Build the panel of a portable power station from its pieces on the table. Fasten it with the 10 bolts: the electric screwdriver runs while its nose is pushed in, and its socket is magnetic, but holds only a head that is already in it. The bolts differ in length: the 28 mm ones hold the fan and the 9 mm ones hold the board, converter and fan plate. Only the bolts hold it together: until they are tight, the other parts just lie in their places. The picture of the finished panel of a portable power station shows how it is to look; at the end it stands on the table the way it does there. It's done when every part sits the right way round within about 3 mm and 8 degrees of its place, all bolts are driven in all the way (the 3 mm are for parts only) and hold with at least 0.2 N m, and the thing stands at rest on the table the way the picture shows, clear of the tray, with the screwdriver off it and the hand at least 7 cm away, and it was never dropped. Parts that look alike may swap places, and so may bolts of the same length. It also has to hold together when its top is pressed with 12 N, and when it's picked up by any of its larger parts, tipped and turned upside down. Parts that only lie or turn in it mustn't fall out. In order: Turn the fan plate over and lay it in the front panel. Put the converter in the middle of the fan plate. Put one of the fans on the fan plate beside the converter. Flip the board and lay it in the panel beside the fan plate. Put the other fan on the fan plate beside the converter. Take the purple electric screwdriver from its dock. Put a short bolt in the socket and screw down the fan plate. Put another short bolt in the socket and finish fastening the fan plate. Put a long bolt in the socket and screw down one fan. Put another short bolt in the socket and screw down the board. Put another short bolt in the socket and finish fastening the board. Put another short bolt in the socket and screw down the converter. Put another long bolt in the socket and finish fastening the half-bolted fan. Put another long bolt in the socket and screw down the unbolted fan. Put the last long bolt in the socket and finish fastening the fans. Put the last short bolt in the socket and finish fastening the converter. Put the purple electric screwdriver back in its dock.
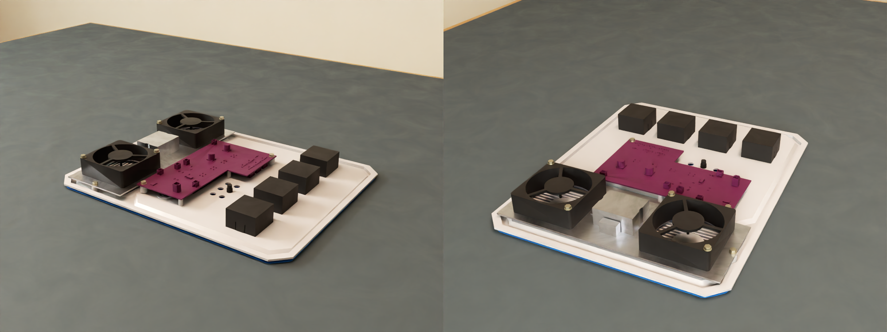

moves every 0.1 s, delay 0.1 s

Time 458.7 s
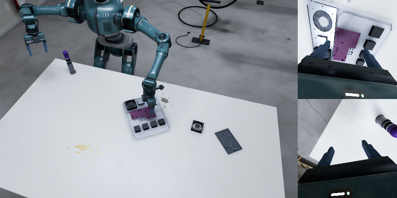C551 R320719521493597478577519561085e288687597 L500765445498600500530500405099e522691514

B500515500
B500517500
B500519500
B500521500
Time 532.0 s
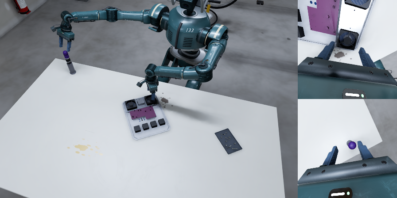C551 R354725540471592473420492560061e435691591 L503765470500600499470501595075e571689446

R488520504495515497500
R493526503497508499500
R497527501
R500522501500500500500
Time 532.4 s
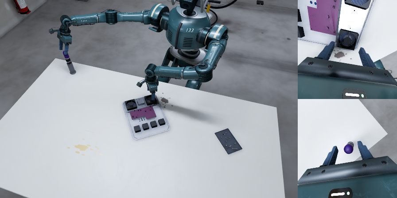C551 R350734541469591473433499574061e435693586 L503765470500600499470501595075e571689446

R500515500
R500507499
hold
R500500500
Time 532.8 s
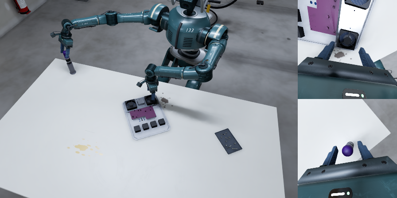C551 R350739541469591473433500574061e435695587 L503765470500600499470501595075e571689446

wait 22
R500501500
R500505500
R500510499
R500517499
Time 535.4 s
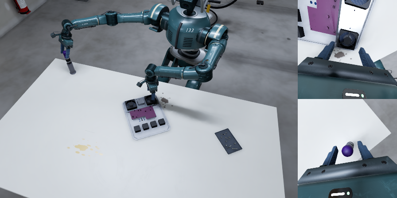C551 R350741541469591473433499574061e435696587 L503765470500600499470501595075e571689446

R500522500
R500521500
R500518500
R500512500
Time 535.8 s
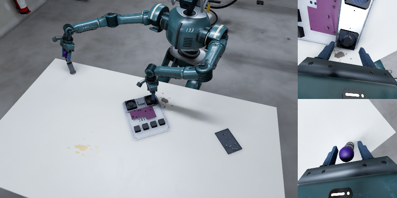C551 R350749541469591473432499574061e435699587 L503765471500600499470501595075e571689446

R500508500
hold
hold
R500500500500500500460
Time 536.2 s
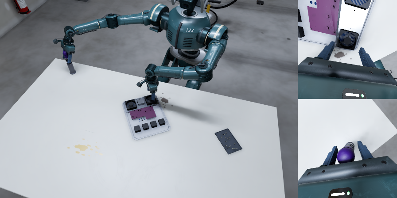C551 R350752541469591473433500574061e435700586 L503765470500600499470501595075e571689446

R500500500500500500460
R500500500500500500460
R500500500500500500460
R500500500500500500460
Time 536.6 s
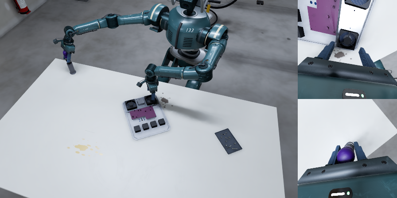C551 R350752541469591473433500574036e435700586 L503765470500600499470501595075e571689446

R500500500
hold
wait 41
R500499500 L503500498500499500500
R500497500 L508500495500498500460
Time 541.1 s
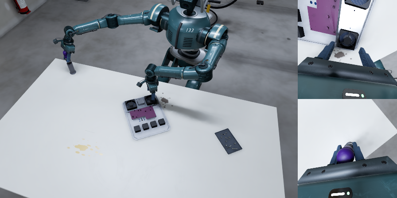C551 R350752541469591473433499574032e435700586 L503765470500600499470501595075e571689446

R500492500 L517500489500496500460
R500485500 L528501484500493500460
R501477500 L537500478500491500460
R501467500 L543500473500489500462
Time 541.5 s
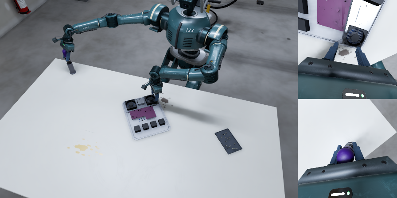C551 R350748541470591473432500574032e435699586 L511765465500600499463501593049e578689443

R501460500 L546499470500489500500
R501456499 L547500471500489500500
R504458497500499500500 L547500471501488499500
R509462494501497500500 L547500471501488499500e549496499
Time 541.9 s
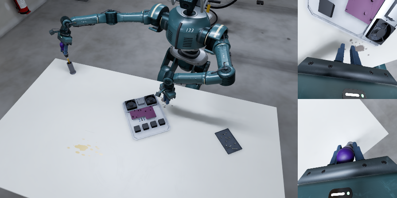C551 R350732541470591473432500574032e435693586 L530765453500600499449500586016e598688439

R519473489503493500500e500492506 L546500472500488500500
R530483482504489499500 L547500472499488500500e548497506
R539494477505485499500 L547501472500488499500
R544497473505482499500 L546498471500489500500
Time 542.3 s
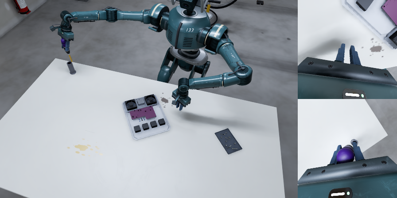C551 R360722535473593473424497565032e435690589 L549765441500600500434500575016e619687439

R548502472505481498500 L548501471500488500500
R549503470505481498500 L547501471500488499500
R549503470505481498500 L546500471500488499500
R549504470504480498500 L547500471500488500500
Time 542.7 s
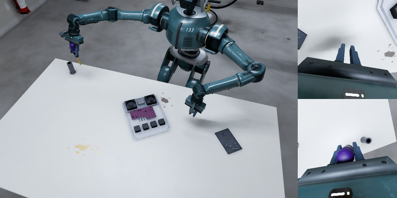C551 R379723523482595475410494543032e435691592 L569765429500600500422500563016e637688445

R548503471503481497500 L546500471500489500500
R549503470503481497500 L546501472500489499500
R548502470503481498500 L546501472500488499500
R549501470503480498500 L548501471500488500500
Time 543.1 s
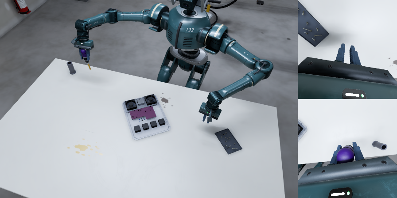C551 R399725511492597476401496516032e435693590 L588765417500600500413500550016e649689452

R548500471502480498500 L546501471500489500500
R547501471501480498500 L542504473500490500500
R547502471501481497500 L533508479500492499500
R548501471501481497500e501500475 L524512485499494499500
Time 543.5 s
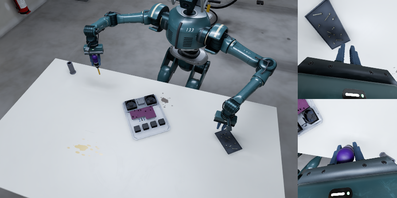C551 R419725499501597477401498488032e435694582 L606766405500600501406500535016e656690457

R549501470500480497500 L513513491499496500500e499499499
R549501469500480498500 L506512497
R549502470500481498500 L500507499
R549504472499481497500
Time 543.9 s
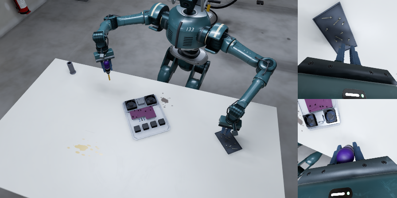C551 R439726486510597480408502461032e436694571 L611771402500600500405500531016e656690457

R549502471498480497500
R548501471498481497500
R547500470498481497500
R548500470497481497500
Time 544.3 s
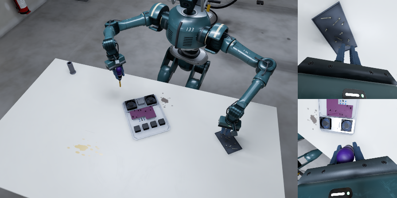C551 R459728474520596482423504437032e439695557 L611771402500600500405500531016e656691457

R548500471496481497500
R548501471496481496500
R548502471496481496500
R547502472496482497500
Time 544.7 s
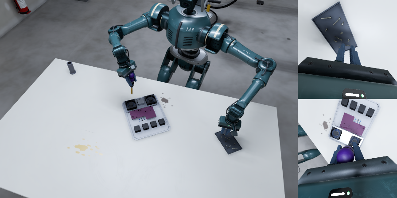C551 R478728462530594484443504418032e446697543 L611771402500600500405500531016e656691457

R545501473495483497500
R540499476495485497500
R531500482497488497500
R521500488498492498500
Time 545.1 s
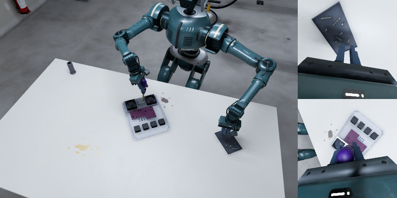C551 R496729451537592487464501407032e456697530 L611771402500600500405500531016e656691457

R511499493498496499500
hold
hold
hold
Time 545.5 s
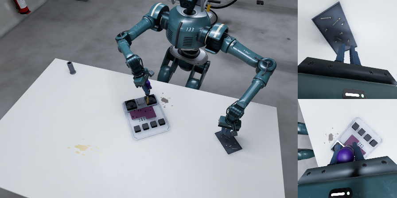C551 R500729449539591487469499405032e460697526 L611771402500600500405500531016e656691457

hold
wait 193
L500502501500500500497
L500505501
L500511501
